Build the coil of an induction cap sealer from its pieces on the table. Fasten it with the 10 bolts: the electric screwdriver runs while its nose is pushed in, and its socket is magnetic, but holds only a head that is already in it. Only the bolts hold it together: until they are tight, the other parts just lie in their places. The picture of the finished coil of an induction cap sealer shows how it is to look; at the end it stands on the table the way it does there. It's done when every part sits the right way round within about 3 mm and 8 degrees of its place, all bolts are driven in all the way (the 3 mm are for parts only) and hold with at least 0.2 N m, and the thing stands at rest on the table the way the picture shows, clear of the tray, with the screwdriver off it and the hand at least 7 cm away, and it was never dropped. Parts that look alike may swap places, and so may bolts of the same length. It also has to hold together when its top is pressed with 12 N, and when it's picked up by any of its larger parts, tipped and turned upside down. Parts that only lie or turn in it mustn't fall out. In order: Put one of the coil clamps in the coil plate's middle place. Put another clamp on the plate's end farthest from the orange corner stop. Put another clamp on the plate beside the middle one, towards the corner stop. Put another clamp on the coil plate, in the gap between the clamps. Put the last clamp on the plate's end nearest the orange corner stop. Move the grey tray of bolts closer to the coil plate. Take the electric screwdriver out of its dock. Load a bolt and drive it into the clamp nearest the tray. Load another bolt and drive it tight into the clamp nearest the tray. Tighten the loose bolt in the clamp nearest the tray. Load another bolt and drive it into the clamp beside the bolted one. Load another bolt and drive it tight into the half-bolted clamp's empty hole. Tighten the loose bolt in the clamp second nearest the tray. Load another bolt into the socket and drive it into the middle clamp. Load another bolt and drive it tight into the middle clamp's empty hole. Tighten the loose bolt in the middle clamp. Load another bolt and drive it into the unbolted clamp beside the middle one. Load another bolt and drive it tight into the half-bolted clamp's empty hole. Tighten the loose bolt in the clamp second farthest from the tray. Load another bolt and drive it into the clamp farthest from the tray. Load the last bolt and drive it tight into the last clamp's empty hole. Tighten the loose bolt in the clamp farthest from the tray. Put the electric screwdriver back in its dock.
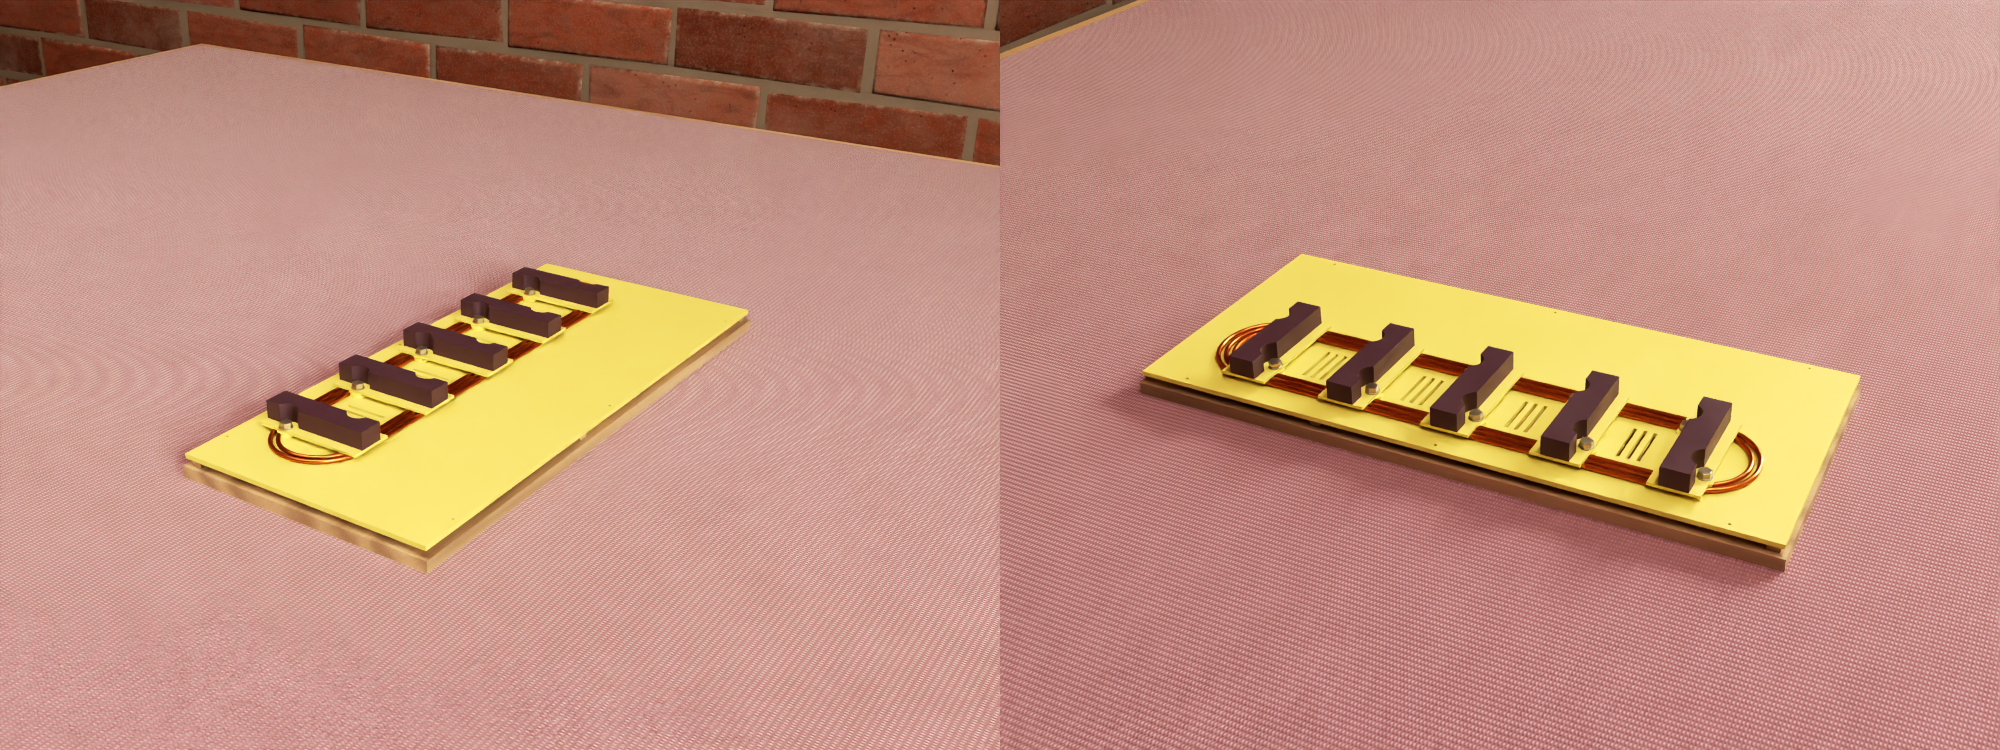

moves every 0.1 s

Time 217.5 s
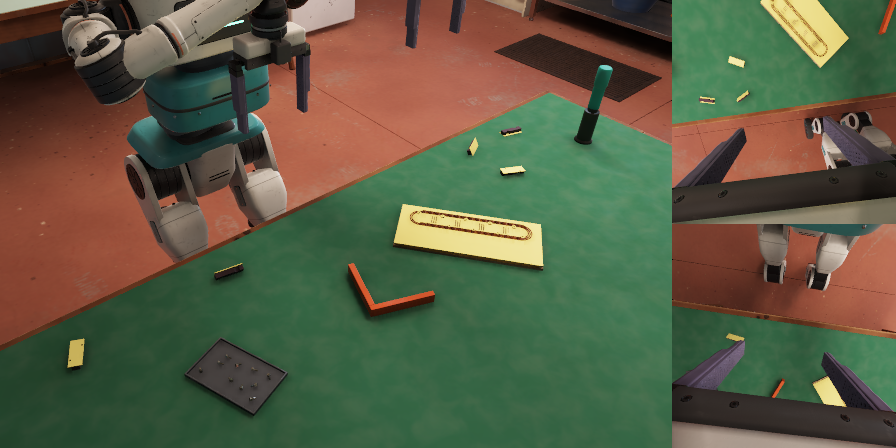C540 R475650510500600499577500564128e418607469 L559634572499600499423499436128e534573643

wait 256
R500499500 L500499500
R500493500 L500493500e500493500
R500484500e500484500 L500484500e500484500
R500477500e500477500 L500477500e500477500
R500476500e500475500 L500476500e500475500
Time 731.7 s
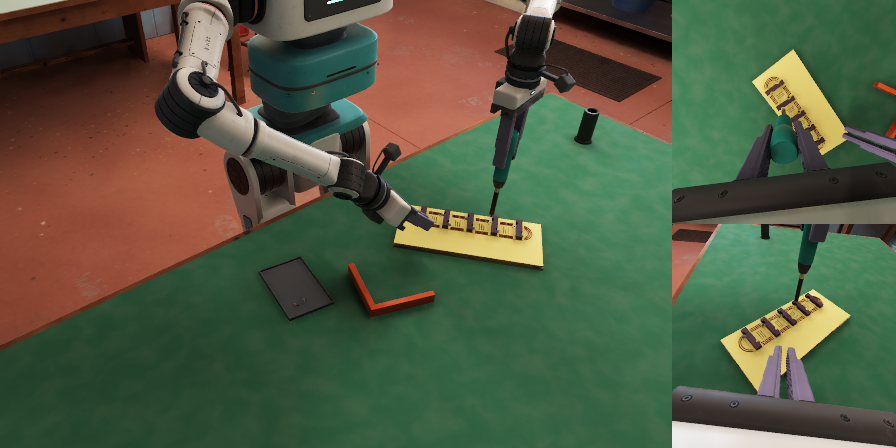C540 R557700493564567537551500414009e453613454 L593673509499600499436498424035e614606582

R540499517501496498500 L500500500
R539500516501497498500
R537501516501497499500
R533504514500498499500
R527507510500498499500
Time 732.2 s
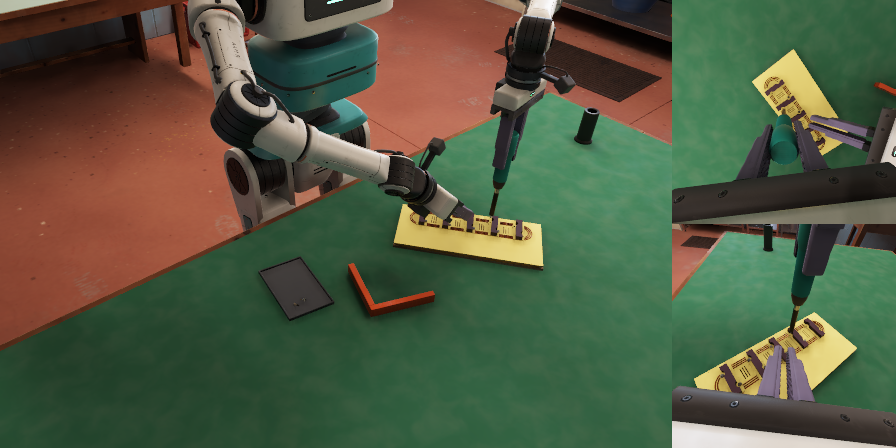C540 R578700502562565543556501417009e472620459 L593673509499600499436498424035e614606582

R518510506500499499500
R510512503
R505512501
R502511500
R501509500
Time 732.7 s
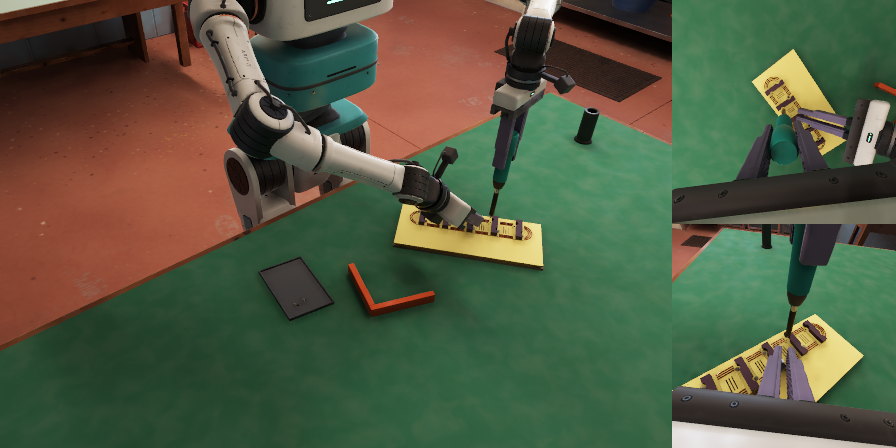C540 R583706504562565544557500418009e476627463 L593673509499600499436498424035e614606582

R500507501
R500504500
R499503500
R499504500
hold
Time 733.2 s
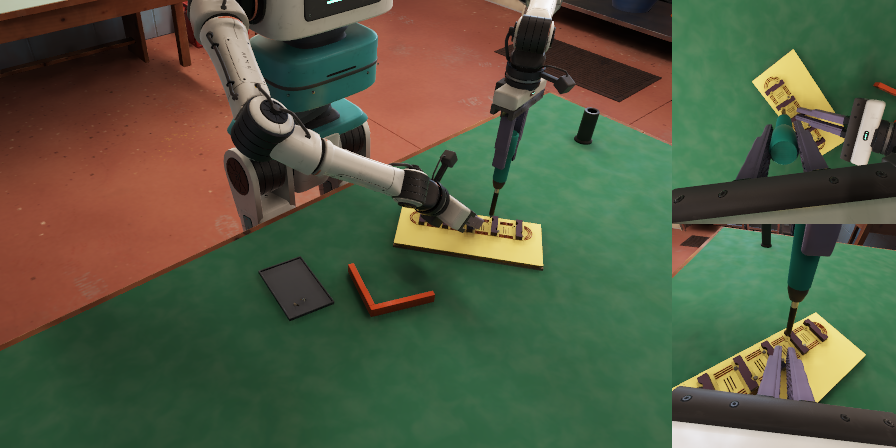C540 R584708504563564544557500418009e476629464 L593673509499600499436498424035e614606582

hold
hold
hold
hold
hold
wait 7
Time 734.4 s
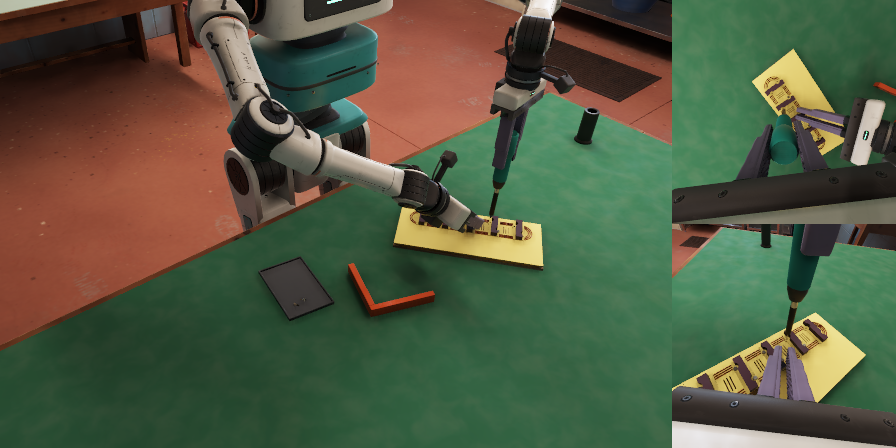C540 R584708504563564544557500418009e476629464 L593673509499600499436498424035e614606582

hold
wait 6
L500500500
L501502500
L501504500
L502505500
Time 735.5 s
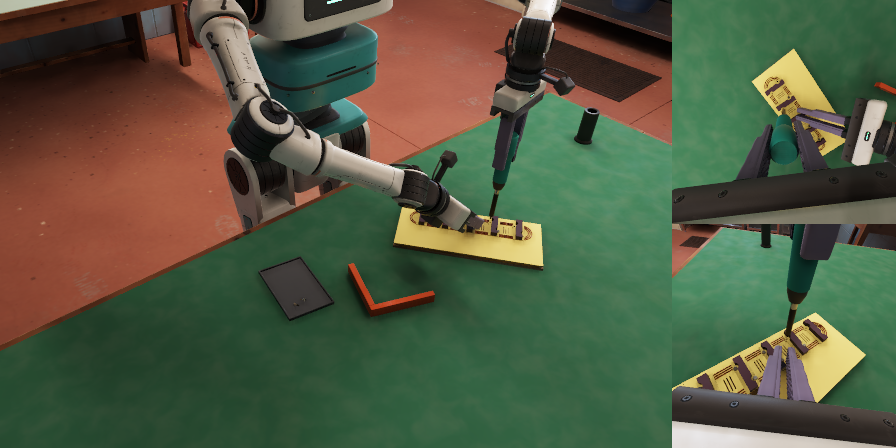C540 R584708504563564544557500418009e476629464 L593674509499600499436498424035e614606582

L502505500
L501505501
L500504501
L500503500
L500502499
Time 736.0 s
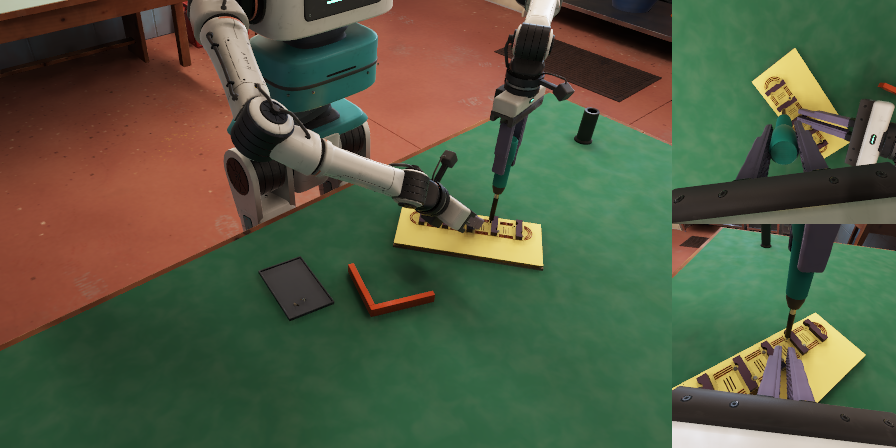C540 R584708504563564544557500418009e476629464 L593677509499600499436498424035e614608583

hold
L500500500
hold
hold
hold
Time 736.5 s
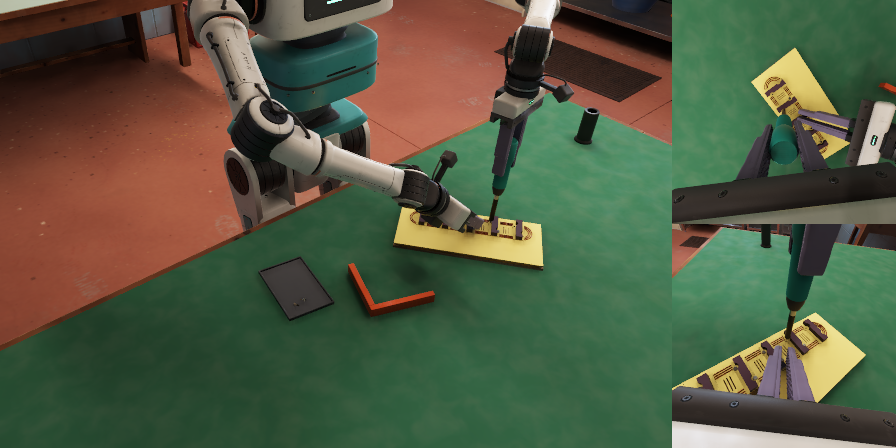C540 R584708504563564544557500418009e476629464 L593678509499600499436498424035e614608582

hold
hold
hold
hold
L500500500
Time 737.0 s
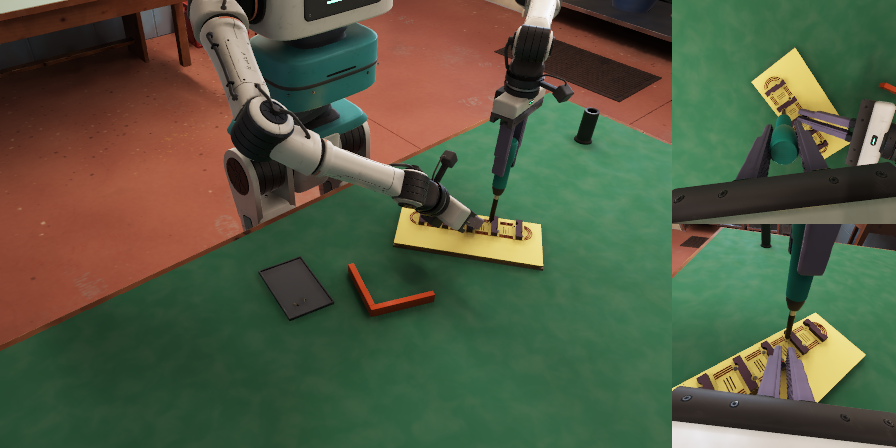C540 R584708504563564544557500418009e476629464 L593678509499600499436498424035e614608582

L500501500
L500502500
hold
L499502500
L499502499
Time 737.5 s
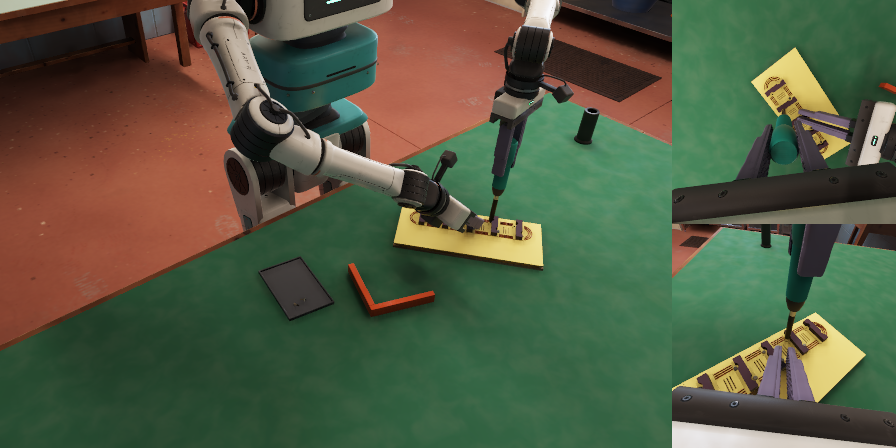C540 R584708504563564544557500418009e476629464 L593678509499600499436498423035e614608582

L498502499
L498501500500500500500
L498501500
hold
L501501500
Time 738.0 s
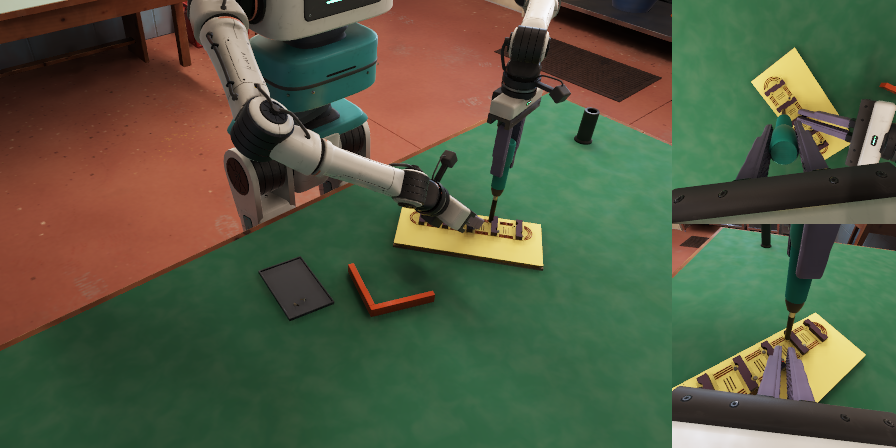C540 R584708504563564544557500418009e476629464 L593678509500600499436499424035e614608582

L502501500
hold
hold
hold
hold
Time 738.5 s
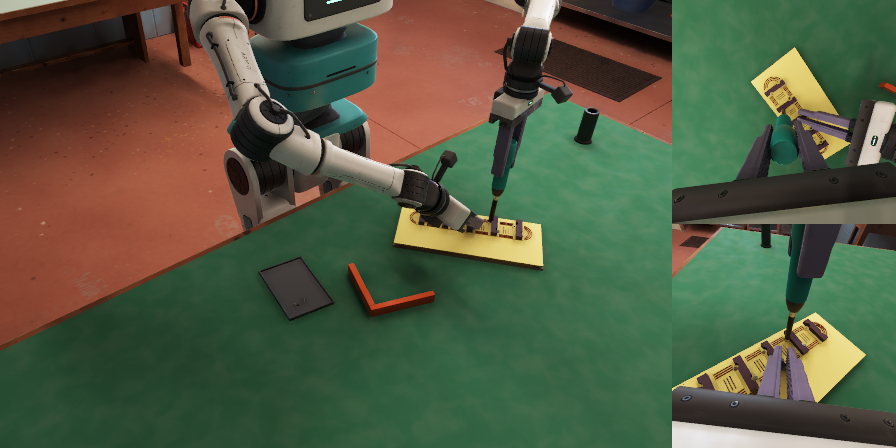C540 R584708504563564544557500418009e476629464 L593678509499600499436498424035e614608582

hold
hold
hold
hold
hold
L501503500
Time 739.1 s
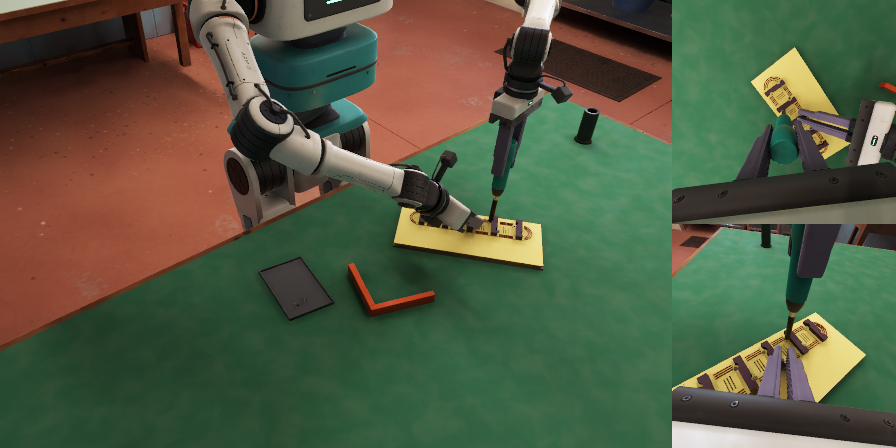C540 R584708504563564544557500418009e476629464 L593678509499600499436498424035e614608582

L501504500
L501504500
L501504500
L500505500
hold
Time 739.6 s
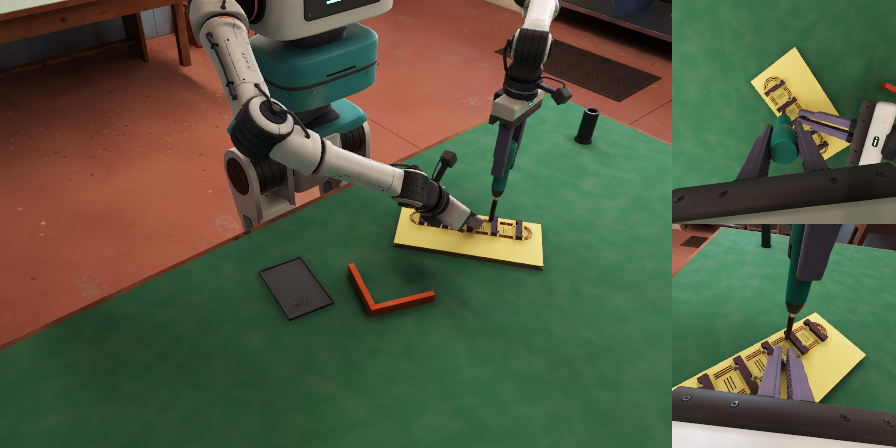C540 R584708504563564544557500418009e476629464 L593679509499600499436498423035e614609582

hold
hold
hold
hold
L501504500
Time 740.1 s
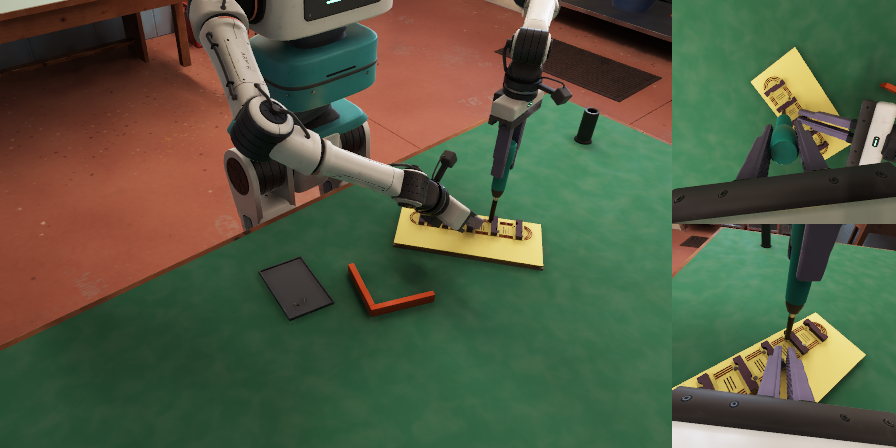C540 R584708504563564544557500418009e476629464 L593679509499600499436498424035e614609582

hold
L501504500
L501504500
L501505500
hold
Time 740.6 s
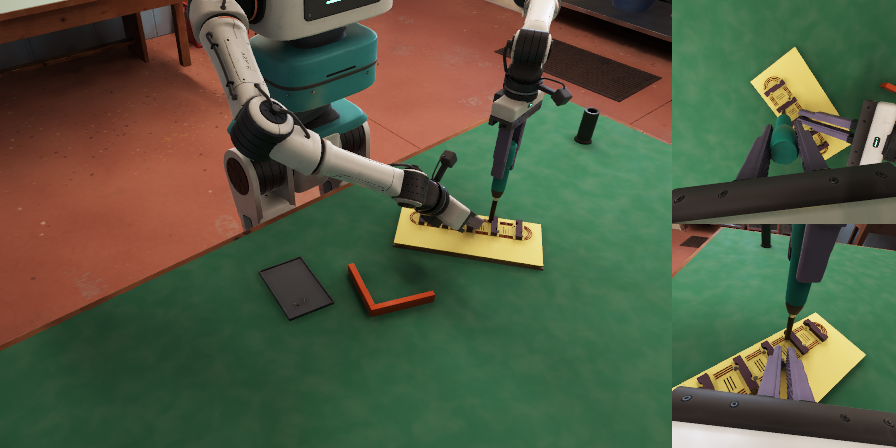C540 R584708504563564544557500418009e476629464 L593679509499600499436498424035e614609582

hold
hold
hold
L500504500
hold
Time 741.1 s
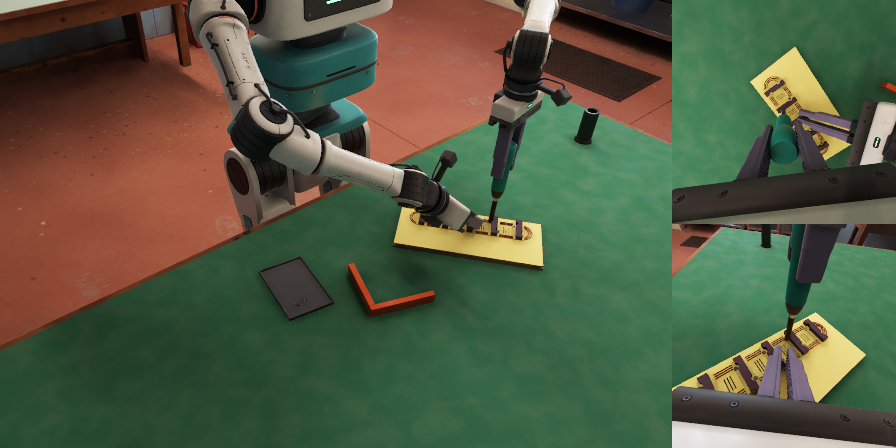C540 R584708504563564544557500418009e476629464 L593680509499600499436498423035e614609582

hold
L501504500
hold
hold
hold
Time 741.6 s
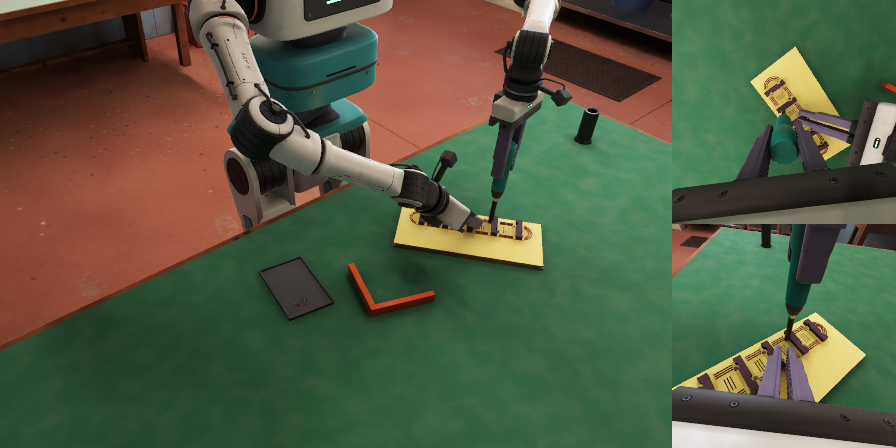C540 R584708504563564544557500418009e476629464 L593680509499600499436498423035e614609582

hold
hold
hold
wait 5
L501503500
L501501500
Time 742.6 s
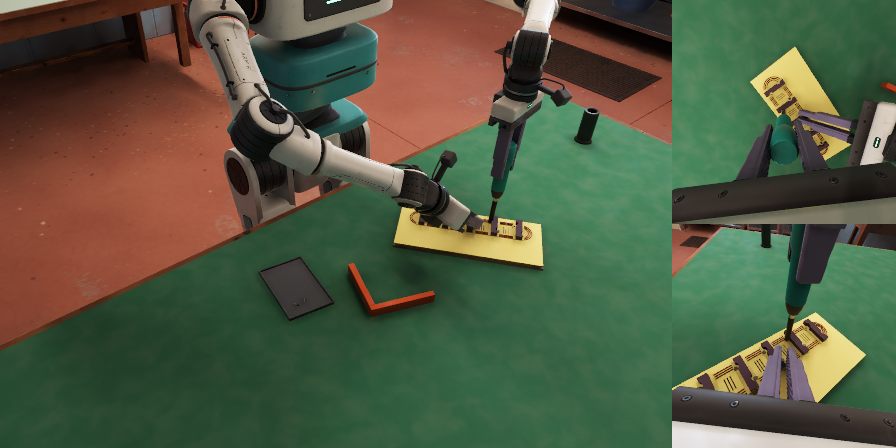C540 R584708504563564544557500418009e476629464 L593680509499600499436498423035e614609582

L501499500
L501497500
L501495500
L501493499
L500490499
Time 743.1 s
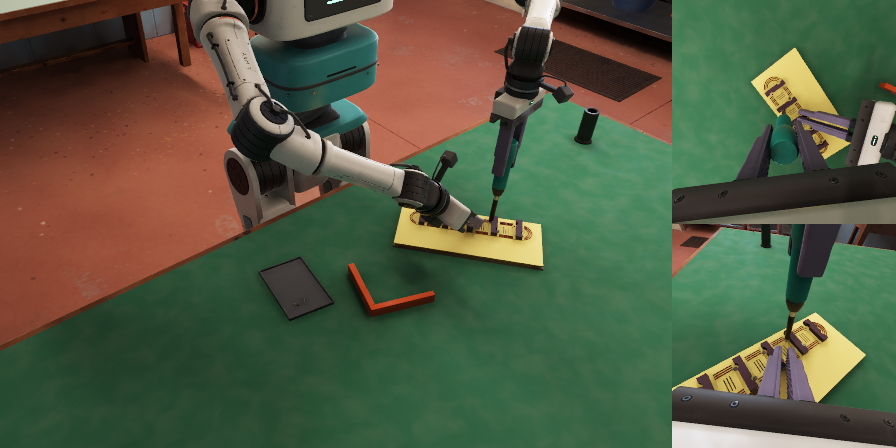C540 R584708504563564544557500418009e476629464 L593678509499600499436498424035e614608583

L500490497
L501492494
L503494490
L504496486
L504498486
